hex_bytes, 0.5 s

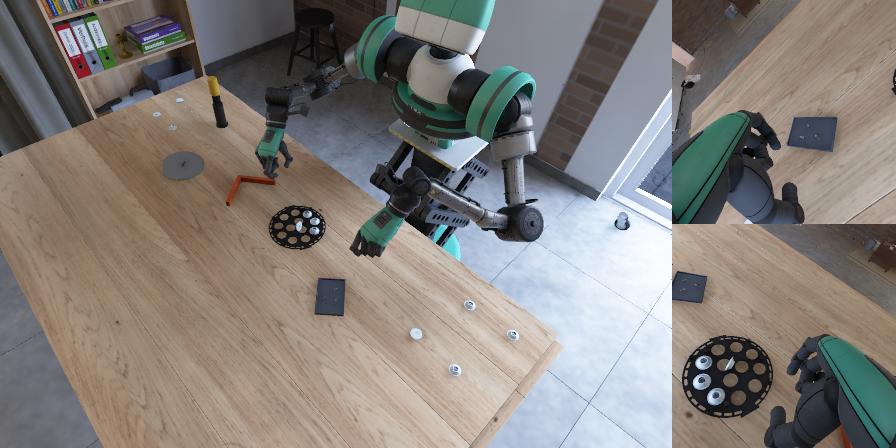R -153 872 967, 24 96 -12, -53 2 -85, 24, tips 16 19 108, 17 73 107, 6 44 73, -10 40 65, -21 39 59. L 100 866 673, 0 100 0, 81 0 58, 26, tips 16 -18 107, 16 -76 108, 6 -43 74, -10 -40 66, -21 -39 59. Base. Camera 1774, 1 75 66, 100 -1 0

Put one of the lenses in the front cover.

A71A65BDE83192B6DBB9480080080080080080080080080080080080080080080040F8AF6ED80980E4C8B9E800800800800800800800800800800800800800800800800800800
